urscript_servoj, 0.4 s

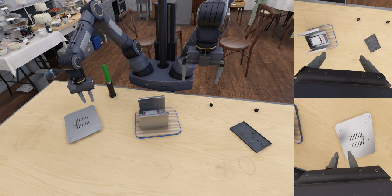R joints 5 31 0 82 -22 68 -26, 519 -298 146, -1 0 -100, 49 -87 0, 30. L joints -9 18 0 75 -20 90 10, 477 242 304, 0 -1 -100, 0 100 -1, 110. Torso joints 430. Camera 1000 199 657, -71 -25 -66, -26 96 -8
servoj([0.0830, 0.5327, -0.0043, 1.4259, -0.3762, 1.1832, -0.4536]) # right
rq_move(185) # right
servoj([-0.1622, 0.3228, -0.0039, 1.3039, -0.3440, 1.5715, 0.1680]) # left
rq_move(0) # left
set_torso([0.430])

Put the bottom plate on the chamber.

servoj([0.2268, 0.7225, 0.0177, 1.1925, -0.3795, 1.1710, -0.7467]) # right
servoj([-0.1624, 0.3226, -0.0039, 1.3039, -0.3440, 1.5724, 0.1681]) # left
